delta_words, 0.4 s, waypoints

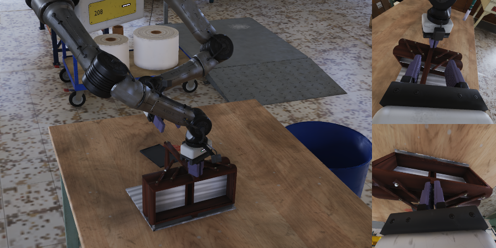R 53 990 1572, 0 100 0, -68 0 -73, 6. L -33 898 1711, 49 36 -79, -85 0 -53, 54. Base. Camera 1174, 1 46 89, 100 -2 0

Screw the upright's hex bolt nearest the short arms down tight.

R right 1 away 1 cw 56 close 6 L away 1 B500500500
